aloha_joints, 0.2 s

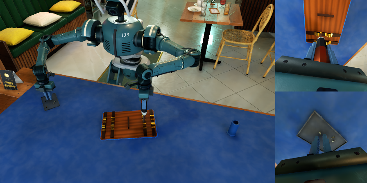R joints 64 69 -75 100 -102 79 -162, 449 -378 785, 7 1 -100, -21 98 0, 12. L joints 95 57 -89 100 -86 95 -34, 466 286 923, 0 -1 -100, -97 -23 0, 30. Torso joints 310. Base. Camera 1201 518 1663, -72 -26 -64, -32 95 -3
[1.664, 0.994, -1.546, 1.744, -1.502, 1.659, -0.585, 0.28, 1.120, 1.207, -1.301, 1.740, -1.775, 1.383, -2.831, 0.11, 0.310, 0.000, 0.000, 0.000]

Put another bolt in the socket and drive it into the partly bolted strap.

[1.664, 0.994, -1.546, 1.744, -1.502, 1.660, -0.550, 0.00, 1.111, 1.213, -1.296, 1.747, -1.783, 1.374, -2.733, 0.11, 0.310, 0.000, 0.000, 0.000]
